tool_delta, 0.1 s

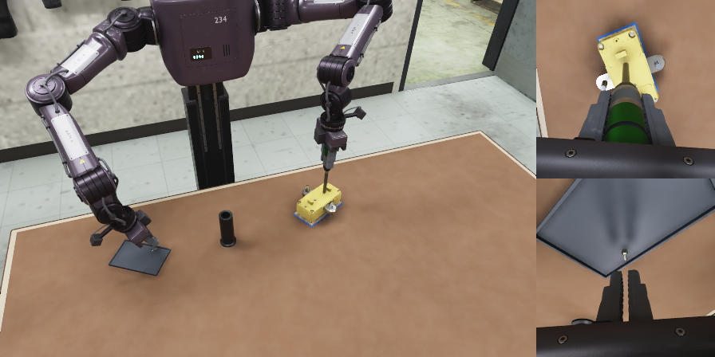R -336 933 820, 34 90 26, -61 0 79, 5. L 168 790 1002, -3 100 0, 30 1 -95, 29. Base. Camera 1736, -1 65 76, 100 1 0

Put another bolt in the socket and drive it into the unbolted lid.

R500500500500500500502 L501500503500500500471 B500500500
